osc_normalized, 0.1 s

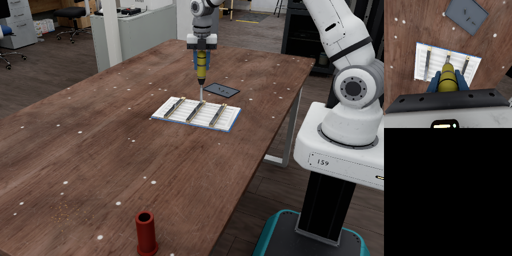R -101 -553 176, 1 1 -100, -43 90 0, 34. Base. Camera 979 -30 603, -76 -40 -51, -46 89 0

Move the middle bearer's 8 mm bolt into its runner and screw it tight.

[0.000, 0.000, 0.000, 0.000, 0.000, 0.000, 1.00, 0.000, 0.000, 0.000]
